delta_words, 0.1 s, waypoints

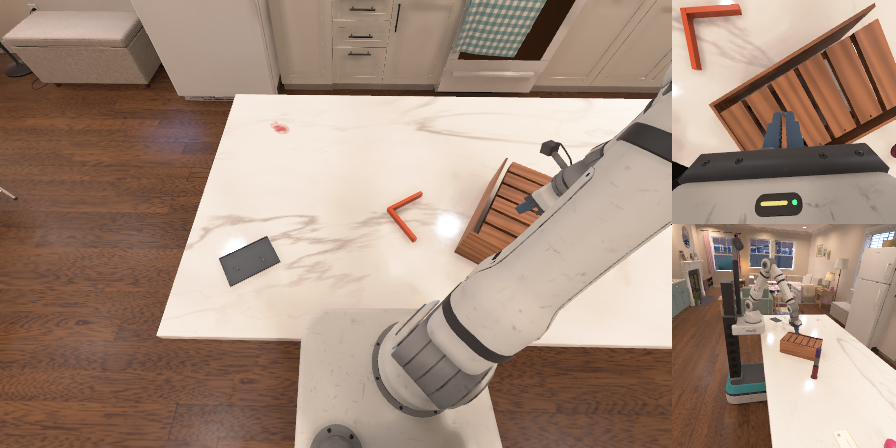R 466 592 420, -10 96 26, 86 -5 51, 6. Base. Head 0 58. Camera 759, 0 85 53, 100 0 0

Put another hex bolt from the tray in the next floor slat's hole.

R right 47 up 1 away 5 tipaway 4 cw 3 tipleft 2 close 6 B500500500
